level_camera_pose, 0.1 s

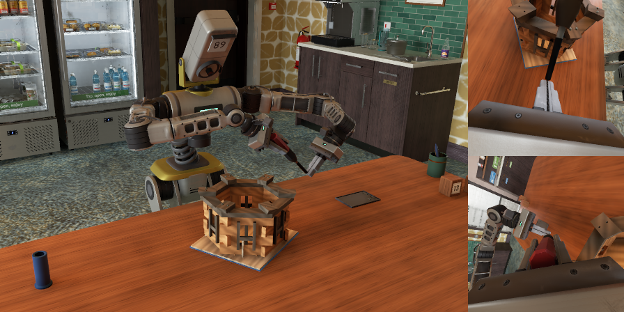R 167 527 1542, 79 56 25, -19 61 -77, 30. L 273 648 1623, -58 75 -32, -54 -6 84, 2. Base. Camera 827, 0 34 94, 100 -1 0
R542632636579556525481561423030 L568662656442575468446494584002 B500500500

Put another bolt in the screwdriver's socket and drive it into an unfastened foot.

R542632636579556525481561423000 L568662656442575468446494584016
